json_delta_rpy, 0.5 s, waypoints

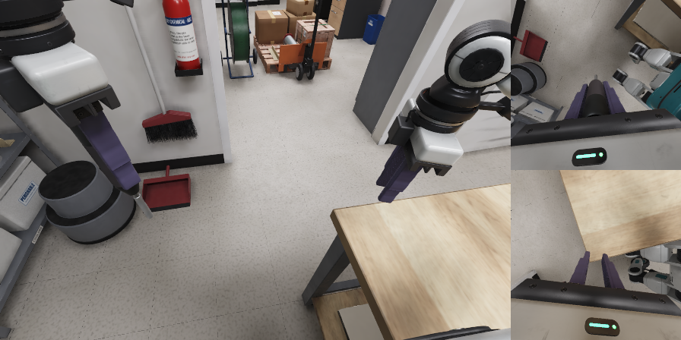R 379 -318 126, 0 0 -100, -91 41 0, 30. L 390 140 254, 0 0 -100, -76 -64 0, 36. Base. Camera 149 -13 491, 66 -11 -74, -16 -99 0

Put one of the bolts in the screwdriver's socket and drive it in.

{"right": {"position": {"x": -0.9, "y": -0.8, "z": 0.4}}, "left": {"position": {"x": -0.2, "y": -0.8, "z": 2.0}, "rotation": {"roll": -0.1, "pitch": -0.1, "yaw": 0.0}, "grip": 0.21}, "base": {"forward": -64.5, "left": 0.0, "turn_left": 0.0}}
